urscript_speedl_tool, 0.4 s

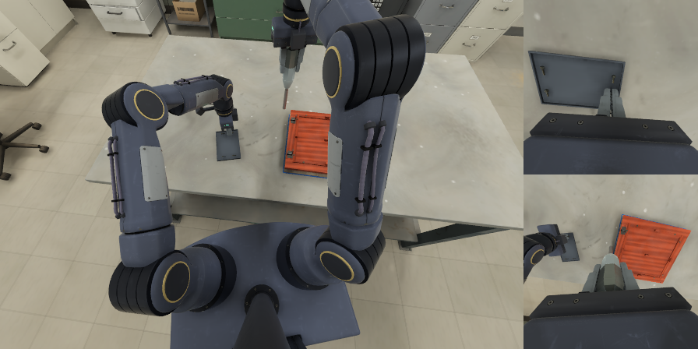R 82 375 543, 0 100 1, 99 0 14, 34. L -138 672 547, 0 100 0, -16 0 99, 2. Base. Camera 687, 0 89 45, 100 0 0

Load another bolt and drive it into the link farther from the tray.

speedl(in_tool([0.000, 0.000, 0.000, 0.00, 0.00, 0.00]), a=5) # right
rq_move(253) # right
speedl(in_tool([-0.002, 0.001, -0.056, 0.01, -0.03, 0.00]), a=5) # left
rq_move(254) # left
set_base([0.000, 0.000, 0.000])
